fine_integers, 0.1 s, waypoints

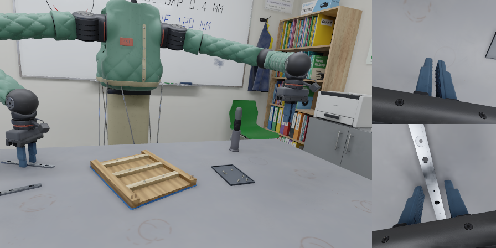R 576 -408 14, 0 0 -100, 92 -40 1, 34. L 759 522 203, -1 0 -100, -7 -100 0, 7. Camera 1452 -152 362, -91 33 -23, 33 94 7
57630,-40784,1388,26249,17154,9,3359,75910,52197,20263,31384,-1048,-80,721

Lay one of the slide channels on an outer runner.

57677,-40801,1464,26408,17015,15,300,75904,52194,20266,31377,-1044,42,861
